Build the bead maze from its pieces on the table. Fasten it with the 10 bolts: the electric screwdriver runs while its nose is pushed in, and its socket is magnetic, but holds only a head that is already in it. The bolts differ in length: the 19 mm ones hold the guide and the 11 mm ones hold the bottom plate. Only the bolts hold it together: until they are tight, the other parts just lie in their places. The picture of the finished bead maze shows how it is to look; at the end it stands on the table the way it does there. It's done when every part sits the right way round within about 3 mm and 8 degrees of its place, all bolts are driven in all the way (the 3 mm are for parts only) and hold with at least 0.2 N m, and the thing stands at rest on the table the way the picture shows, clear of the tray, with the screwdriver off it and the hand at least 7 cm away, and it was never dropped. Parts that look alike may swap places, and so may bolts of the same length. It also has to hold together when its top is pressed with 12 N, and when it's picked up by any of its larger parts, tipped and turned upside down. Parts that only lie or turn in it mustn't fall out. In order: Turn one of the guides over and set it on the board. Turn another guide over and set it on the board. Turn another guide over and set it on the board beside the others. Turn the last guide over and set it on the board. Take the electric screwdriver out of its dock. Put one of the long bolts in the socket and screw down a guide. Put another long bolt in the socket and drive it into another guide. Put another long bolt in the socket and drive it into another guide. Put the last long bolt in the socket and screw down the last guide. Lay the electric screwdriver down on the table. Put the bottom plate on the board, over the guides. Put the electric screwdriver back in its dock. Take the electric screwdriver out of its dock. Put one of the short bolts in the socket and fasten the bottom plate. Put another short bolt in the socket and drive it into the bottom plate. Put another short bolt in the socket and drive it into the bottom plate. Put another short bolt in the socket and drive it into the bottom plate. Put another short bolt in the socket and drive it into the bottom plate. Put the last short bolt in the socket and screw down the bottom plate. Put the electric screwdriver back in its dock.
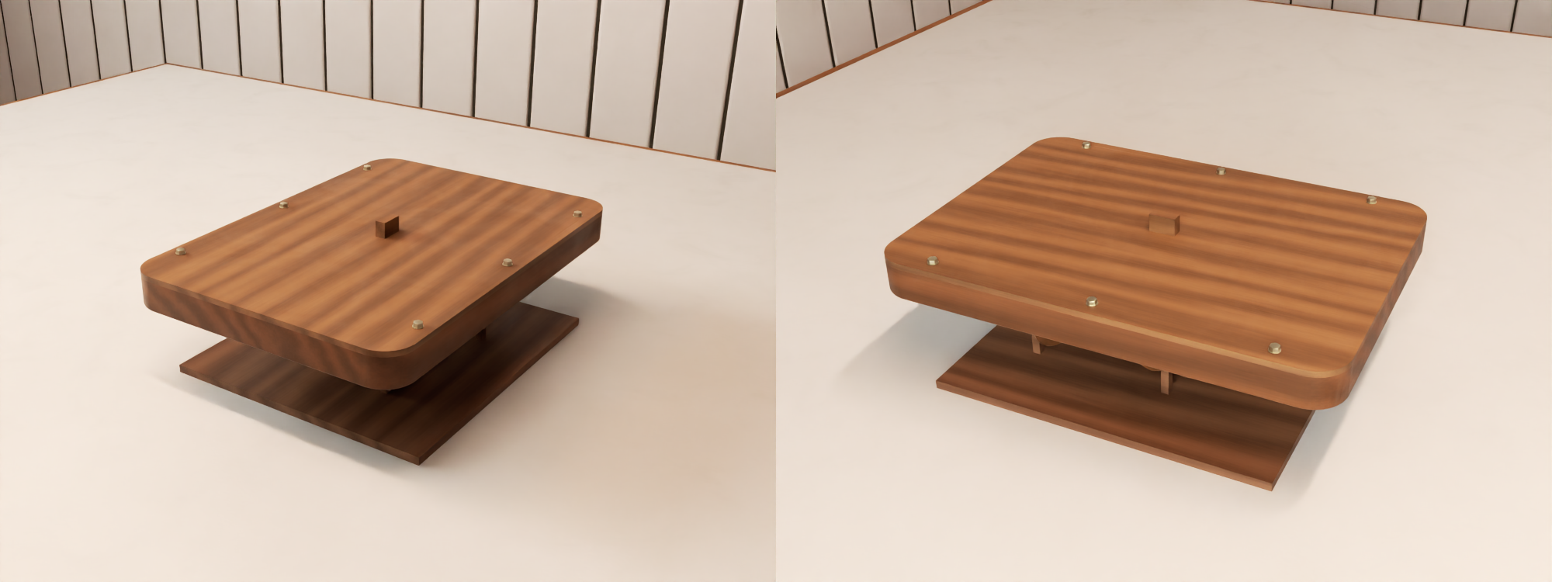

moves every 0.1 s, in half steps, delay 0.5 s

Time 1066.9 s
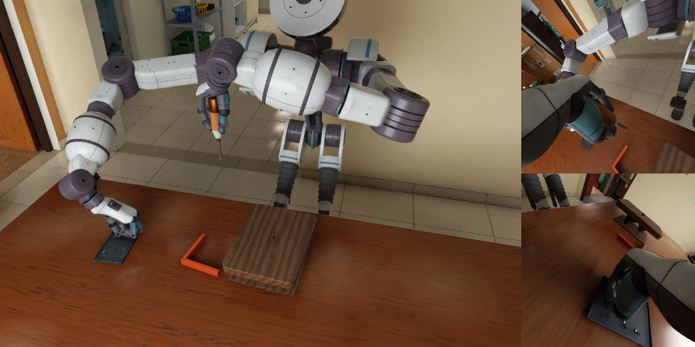C535 R387745513500600500599500484000t524552633i528567635m509555584e374643611 L468646523504600497563495423024t522465653i534419654m509421654e585619483

hold
hold
hold
Rt501503498
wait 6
R500500500
R500496500
R500484500m500500499
R502468499m500500498
R506454499499498498500
R513442500498492496500
R528440502493482490500
R546440503490470483500
R563444503483458475500
R577444503478448468500i500498499e503500483
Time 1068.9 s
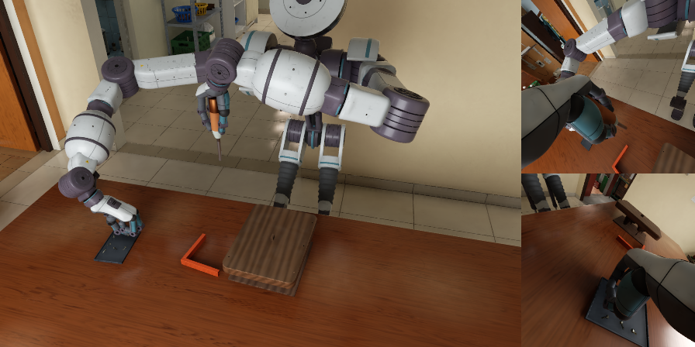C535 R387742513500600500599500484000t524552633i528567635m509555583e373642612 L468646523504600497563495423024t522465653i534419654m509421654e585619483

R584446504476444463500m500500501
R587448505473446462500
R586452508471446458500
R584450509468448457500
